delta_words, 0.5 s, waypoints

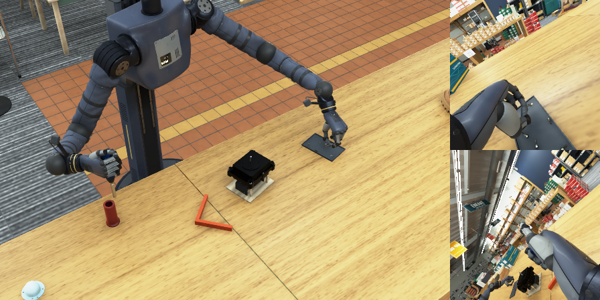R -333 1119 1235, 85 -11 52, 51 -10 -85, 0, tips 65 95 79, 22 43 80, 5 41 78, -11 39 76, -29 47 77. L 406 1378 1542, -11 97 -19, -59 9 80, 0, tips 18 -41 105, 19 -54 107, 7 -45 63, -10 -43 56, -22 -42 51. Base. Camera 1415, 0 67 74, 100 1 0

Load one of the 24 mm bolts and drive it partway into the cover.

R right 100 up 36 away 45 tipaway 2 ccw 7 tipright 1t499500500i500500495m500501493r500501495l500499498 L left 29 up 29 away 3 tipnear 8 ccw 4 tipleft 11 open 1t500496498i501504498m500500500r500500500l501501501 B500500500
